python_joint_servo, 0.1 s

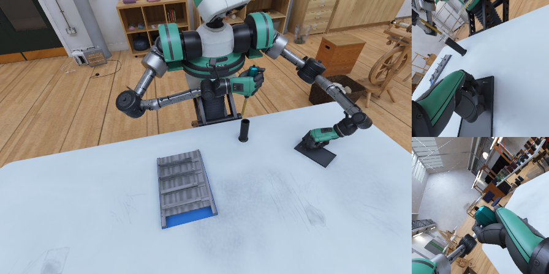R joints 56 46 -65 135 75 -9 77, 315 116 325, -47 88 4, 88 46 9, 0, tips 36 64 103, 20 37 72, 5 36 73, -9 32 70, -21 29 69. L joints 54 49 -44 62 100 -101 -121, 484 334 3, 5 -12 -99, 56 83 -7, 0, tips 18 -37 107, 18 -57 108, 6 -44 74, -10 -40 66, -21 -39 60. Torso joints 213. Base. Camera 958 -240 694, -69 13 -71, 23 97 -5
right.servo_j([0.985, 0.809, -1.131, 2.360, 1.309, -0.157, 1.336])
right.gripper.move(0.000)
right.move_thumb(0.036, 0.064, 0.103)
right.move_index(0.020, 0.037, 0.072)
right.move_middle(0.005, 0.036, 0.073)
right.move_ring(-0.009, 0.032, 0.070)
right.move_little(-0.021, 0.029, 0.069)
left.servo_j([0.949, 0.849, -0.771, 1.081, 1.740, -1.761, -2.111])
left.gripper.move(0.000)
left.move_thumb(0.018, -0.037, 0.107)
left.move_index(0.018, -0.057, 0.108)
left.move_middle(0.006, -0.044, 0.074)
left.move_ring(-0.010, -0.040, 0.066)
left.move_little(-0.021, -0.039, 0.060)
torso.move(0.213)
base.move(0.000, 0.000, 0.000)

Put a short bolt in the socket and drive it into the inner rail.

right.servo_j([0.987, 0.810, -1.127, 2.362, 1.306, -0.166, 1.339])
right.move_thumb(0.034, 0.074, 0.096)
right.move_index(0.019, 0.043, 0.051)
right.move_middle(0.004, 0.043, 0.050)
right.move_ring(-0.010, 0.042, 0.046)
right.move_little(-0.021, 0.038, 0.045)
left.servo_j([0.948, 0.846, -0.771, 1.076, 1.738, -1.758, -2.116])
left.move_index(0.019, -0.057, 0.108)
